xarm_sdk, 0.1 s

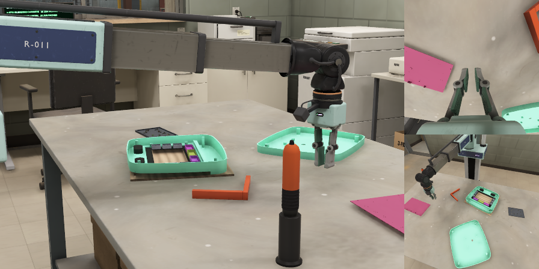R 836 -125 100, 0 0 -100, -36 93 0, 14. Base. Camera 58 -1190 473, 39 89 -23, 91 -41 -1
arm.set_servo_cartesian([836.0, -125.1, 100.4, 179.9, -0.2, -159.0])
arm.set_gripper_position(124)
base.move(0.0, 0.0, 0.0)

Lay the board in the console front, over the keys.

arm.set_servo_cartesian([859.1, -153.2, 96.4, 180.4, 0.1, -177.0])
base.move(0.0, 0.1, 0.0)
